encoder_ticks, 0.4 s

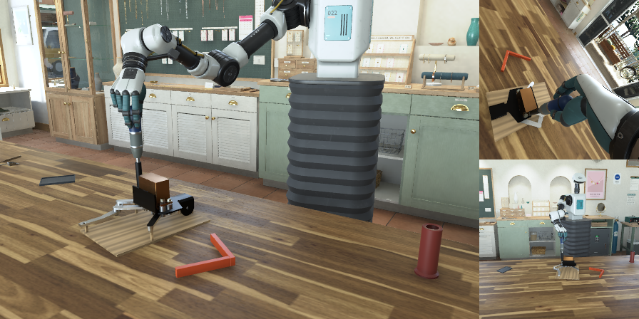R joints 44 31 67 40 -79 -26, 600 -454 275, 0 -2 -100, 97 26 0, 23, tips 15 27 125, 24 64 125, 6 66 125, -10 43 56, -22 42 50. Torso joints 444. Base. Camera 1545 139 474, -92 -30 -27, -31 95 0
2546,2402,2812,2498,1144,1751,23,15,27,125,24,64,125,6,66,125,-10,43,56,-22,42,50,444,0,0,2048

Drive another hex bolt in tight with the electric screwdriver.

2545,2398,2799,2497,1155,1744,8,18,57,114,22,50,120,5,51,119,-10,42,56,-21,42,50,444,0,0,2048
